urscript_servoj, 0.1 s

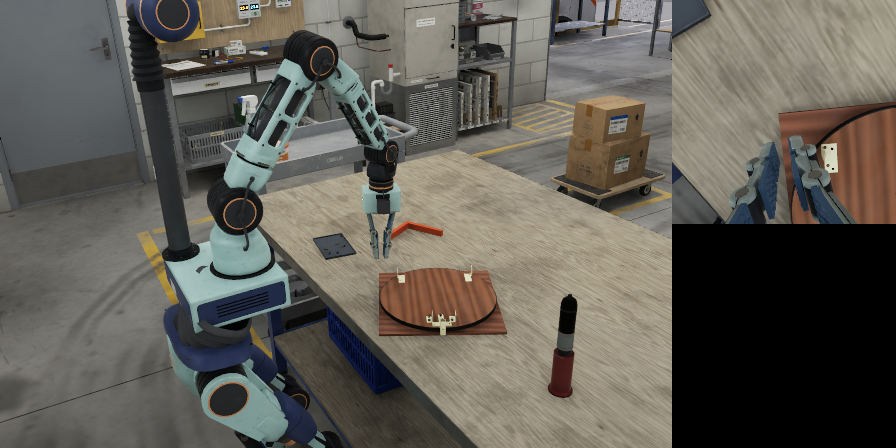R joints 5 29 18 119 -13 35 -48, 434 76 850, -3 2 -100, 93 -36 -3, 14. Torso joints 330. Base. Camera -314 -1274 1635, 38 83 -41, 90 -44 -6
servoj([0.0940, 0.5134, 0.3094, 2.0793, -0.2184, 0.6052, -0.8455])
rq_move(230)
set_torso([0.330])
set_base([0.000, 0.000, 0.0000])

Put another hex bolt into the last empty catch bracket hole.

servoj([0.0351, 0.5475, 0.3869, 2.0556, -0.3064, 0.6119, -0.9910])
set_base([0.000, 0.000, -0.0001])
